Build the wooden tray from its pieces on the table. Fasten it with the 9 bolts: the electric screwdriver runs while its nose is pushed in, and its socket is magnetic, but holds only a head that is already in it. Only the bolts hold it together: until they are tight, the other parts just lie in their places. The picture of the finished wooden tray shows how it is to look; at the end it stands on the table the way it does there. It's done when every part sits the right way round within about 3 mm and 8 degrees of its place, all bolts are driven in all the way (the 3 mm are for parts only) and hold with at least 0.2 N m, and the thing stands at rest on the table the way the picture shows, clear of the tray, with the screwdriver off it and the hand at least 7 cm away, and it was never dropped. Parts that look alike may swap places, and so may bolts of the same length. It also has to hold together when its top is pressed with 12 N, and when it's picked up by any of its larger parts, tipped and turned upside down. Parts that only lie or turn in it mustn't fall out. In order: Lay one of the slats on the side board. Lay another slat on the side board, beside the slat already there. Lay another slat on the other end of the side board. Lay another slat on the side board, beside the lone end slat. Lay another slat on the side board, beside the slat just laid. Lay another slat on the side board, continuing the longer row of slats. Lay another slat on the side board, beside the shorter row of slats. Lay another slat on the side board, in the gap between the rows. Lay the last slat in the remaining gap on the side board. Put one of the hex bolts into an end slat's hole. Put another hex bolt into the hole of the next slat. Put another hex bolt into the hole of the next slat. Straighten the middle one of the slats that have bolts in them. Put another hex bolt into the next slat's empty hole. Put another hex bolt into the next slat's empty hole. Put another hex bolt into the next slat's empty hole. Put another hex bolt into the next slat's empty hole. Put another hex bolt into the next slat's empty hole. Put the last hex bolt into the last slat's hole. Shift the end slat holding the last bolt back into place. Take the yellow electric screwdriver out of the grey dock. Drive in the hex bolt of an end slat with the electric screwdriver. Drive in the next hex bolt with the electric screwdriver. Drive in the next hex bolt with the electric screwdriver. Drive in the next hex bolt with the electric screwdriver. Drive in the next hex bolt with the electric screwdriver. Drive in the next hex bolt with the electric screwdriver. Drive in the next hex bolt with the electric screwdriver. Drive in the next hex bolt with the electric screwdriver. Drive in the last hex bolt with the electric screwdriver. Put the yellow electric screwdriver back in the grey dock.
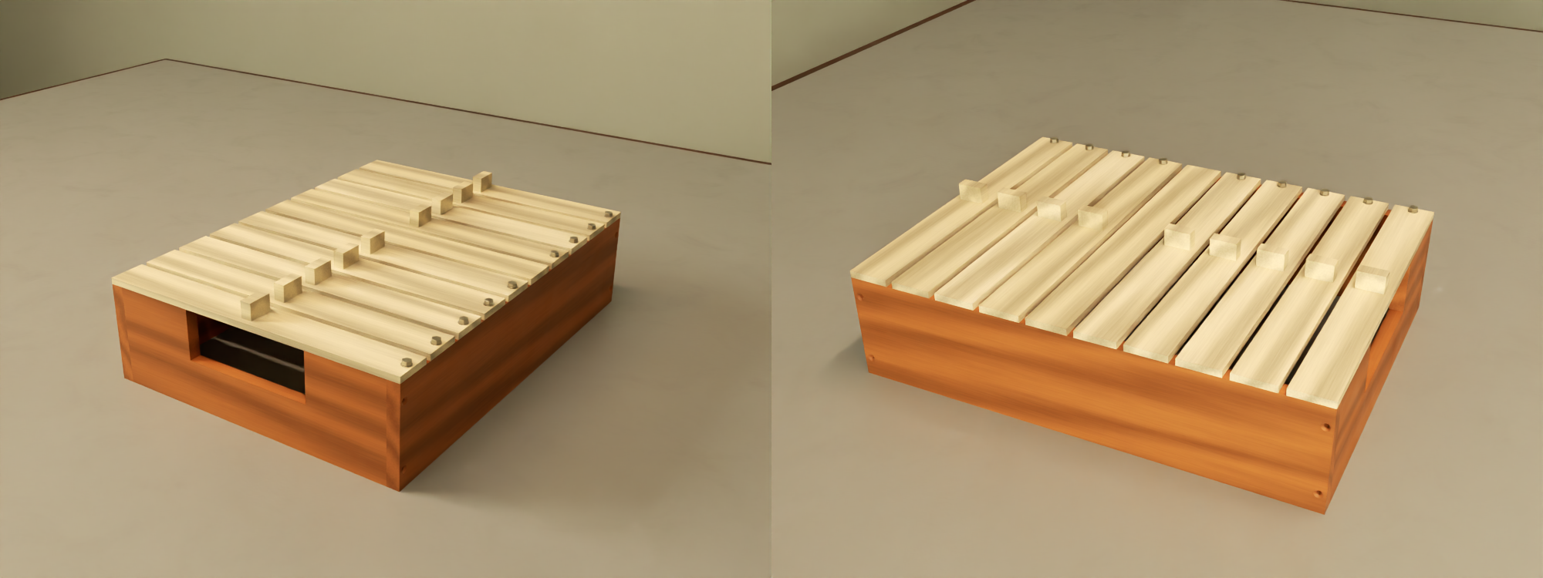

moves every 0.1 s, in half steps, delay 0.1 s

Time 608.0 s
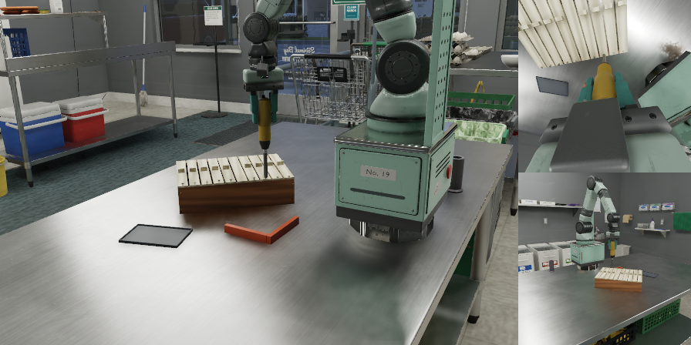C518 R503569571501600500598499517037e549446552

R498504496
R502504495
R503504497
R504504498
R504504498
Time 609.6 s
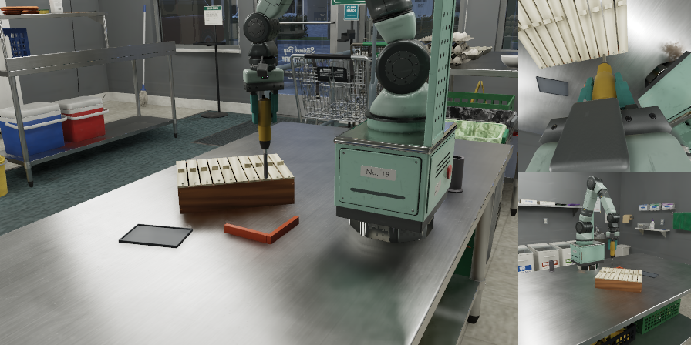C518 R503569571500600500598500517037e550446552

hold
hold
hold
hold
hold
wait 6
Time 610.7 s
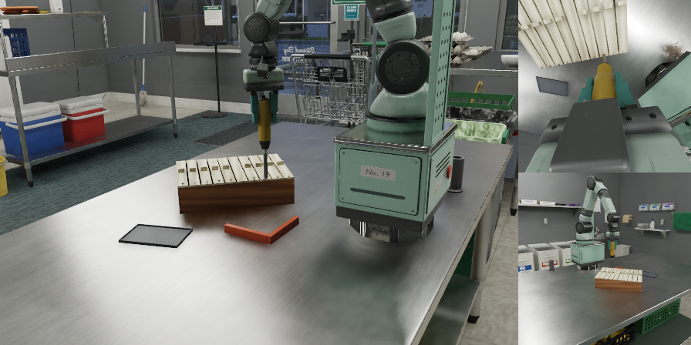C518 R503569571500600500598500517037e550446552

R502506499
hold
hold
R500506500
hold
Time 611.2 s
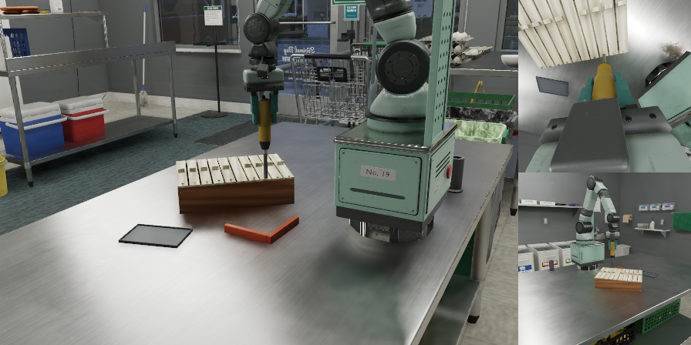C518 R503569571500600500598500517037e549446552

hold
hold
R502506499
hold
hold
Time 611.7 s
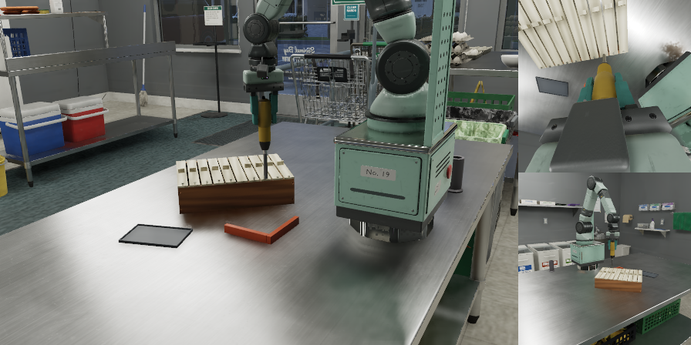C518 R503569571500600500598500517037e549446552

hold
R502506499
hold
hold
hold
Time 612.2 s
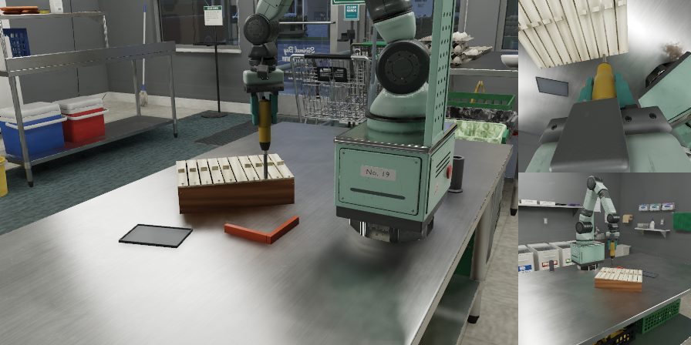C518 R503569571500600500598500517037e549446552

R502506499
hold
hold
hold
R502506499
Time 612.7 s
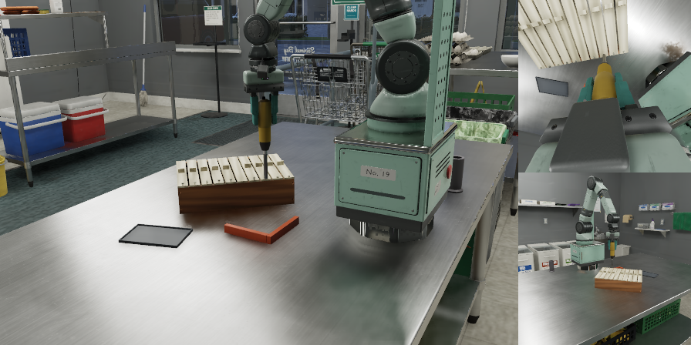C518 R503569571500600500598500517037e549446552

hold
hold
hold
hold
hold
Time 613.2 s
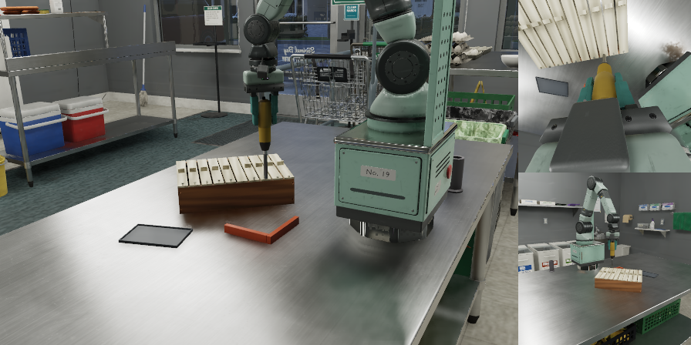C518 R503570571500600500598500517037e549446552

R502508499
hold
R502506499
hold
hold
hold
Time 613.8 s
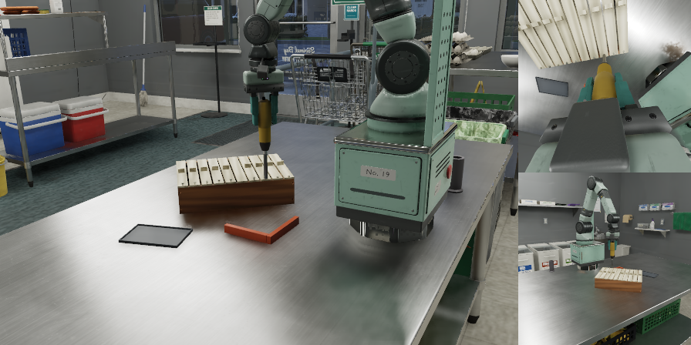C518 R503570571500600500598500517037e549446552

Re488504492
hold
hold
hold
hold
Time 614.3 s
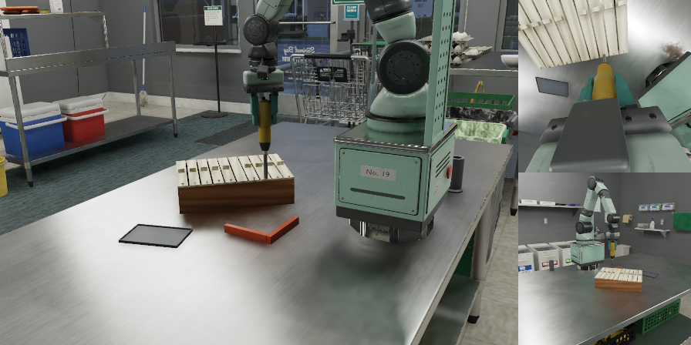C518 R503570571500600500598500517037e548446551

hold
hold
hold
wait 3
R495504498500500496500
R485500495502500488500
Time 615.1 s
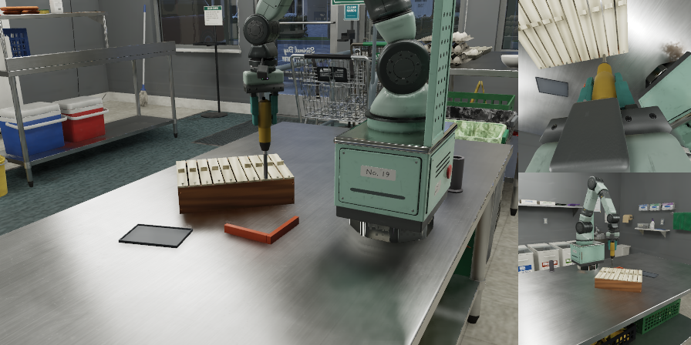C518 R503570571500600500598500517037e548446551

R474500494502500480500
R463502494504500474500
R458506493505500470500
R456508492506500467500
R460510493506500472500
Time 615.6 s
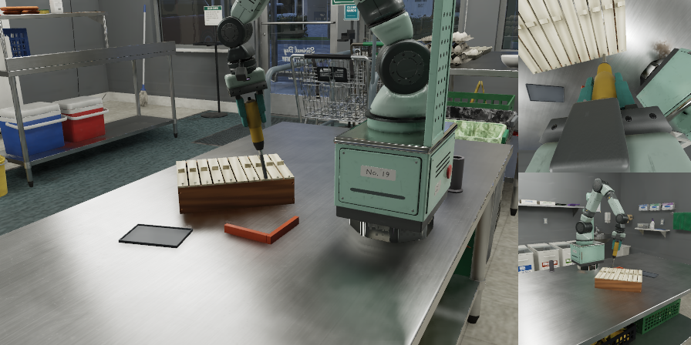C518 R495569570520598503596480517037e536452549

R466508492506500478500
R476506495505500485500
R483502496502498490500
R493494499
R498482501500500504500
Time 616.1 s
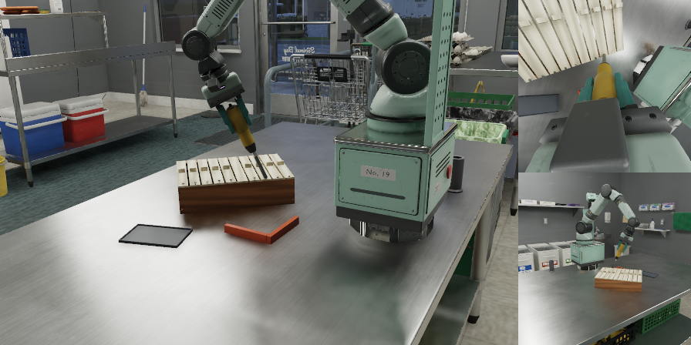C518 R487571569539592507590460516037e522462547

R504476500498500510500
R510476502498500516500
R514480503496500521500
R517480504496500526500
R520482502494500528500
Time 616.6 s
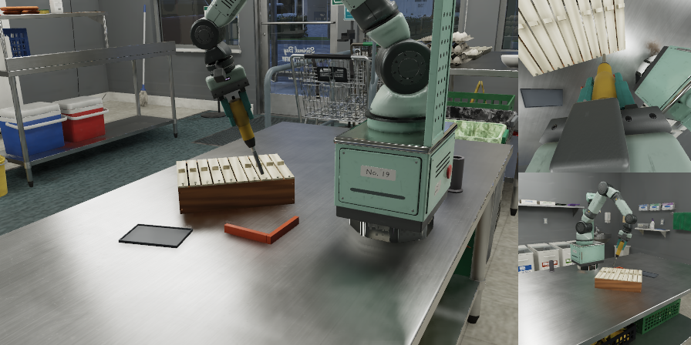C518 R489567569529596505594471517037e530456548

R521486504494500528500
R519492505494500528500
R517498504497500523500
R511498500497500514500
R504498500499500507500
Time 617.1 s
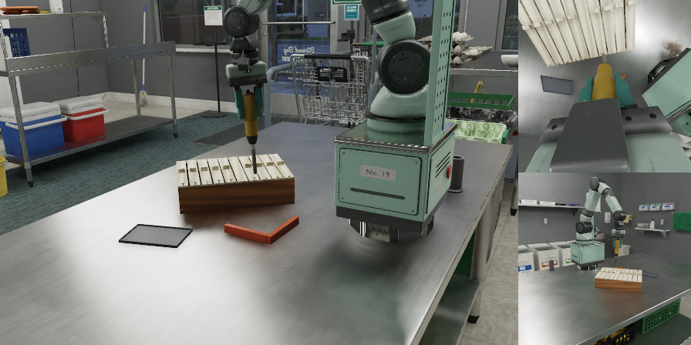C518 R494565570504600501598496517037e545447549

hold
hold
hold
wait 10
R500500500
R502504499
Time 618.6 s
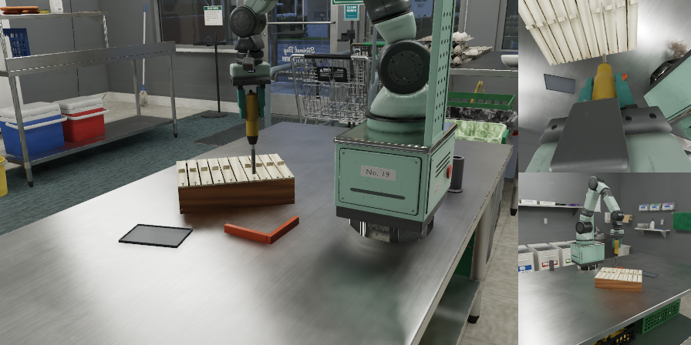C518 R495565570500600500598499518037e547447550

R504510498
R504510498
R502508499
R500506500
R500510500
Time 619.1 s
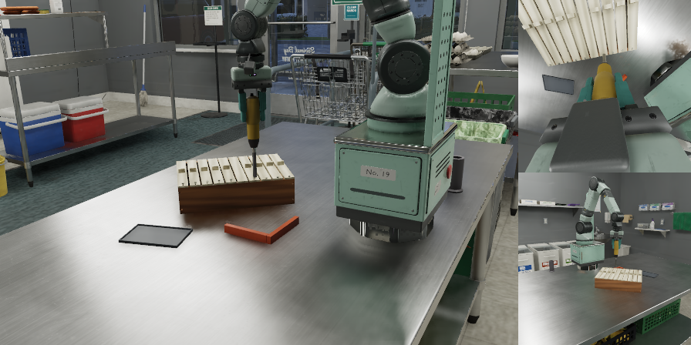C518 R495567570500600500598499517037e546447550

R502514499
R502514499
hold
hold
hold
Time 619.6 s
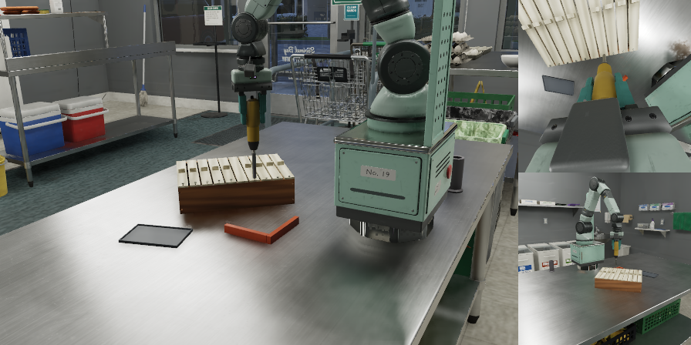C518 R495568570500600500598500517037e545448550

hold
hold
hold
hold
hold
